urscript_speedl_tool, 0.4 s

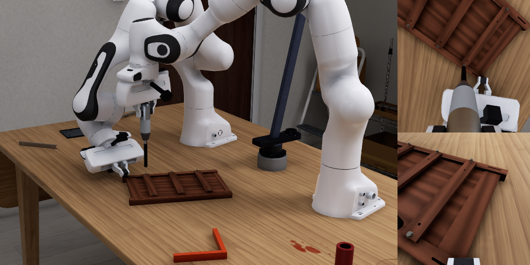R -226 740 1873, 54 52 -66, -77 -1 -63, 0. L -157 542 1881, 1 100 0, -66 1 -75, 32. Camera 774, 0 31 95, 100 -2 0

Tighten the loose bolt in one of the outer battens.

speedl(in_tool([0.008, -0.002, -0.001, 0.00, -0.01, 0.00]), a=5) # right
rq_move(255) # right
speedl(in_tool([0.027, 0.019, -0.037, 0.00, 0.00, -0.10]), a=5) # left
rq_move(254) # left
